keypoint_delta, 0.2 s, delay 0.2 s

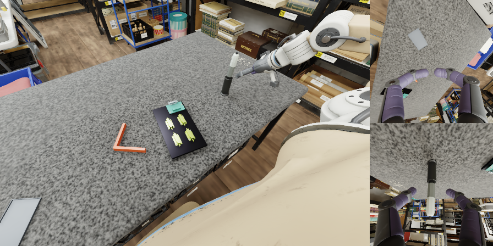R 262 392 569, -25 76 60, -93 0 -38, 63, tips 0 -40 146, 0 39 146. L -522 150 6, -21 94 27, -88 -30 36, 10, tips 0 14 130, 0 -13 131. Base. Head -37 52. Camera 580, 0 79 61, 100 0 0

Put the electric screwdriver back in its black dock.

done
